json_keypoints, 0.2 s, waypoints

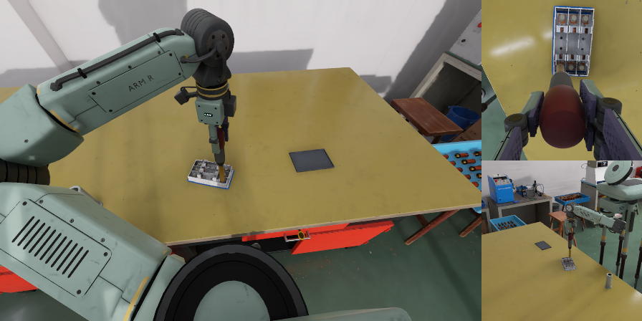R 599 12 214, 3 2 -100, 96 -30 2, 36. Base. Camera 232 -8 574, 63 -7 -77, -11 -99 0
{"arm": {"points": [595.3, 9.7, 334.3, 571.8, 20.2, 213.7, 625.6, 3.6, 215.0]}, "base": [0.0, 0.0, 0.000]}

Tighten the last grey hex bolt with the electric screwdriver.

{"arm": {"points": [595.8, 10.0, 334.3, 589.4, 14.9, 214.2, 608.5, 9.0, 214.6]}, "base": [0.0, -0.1, 0.000]}
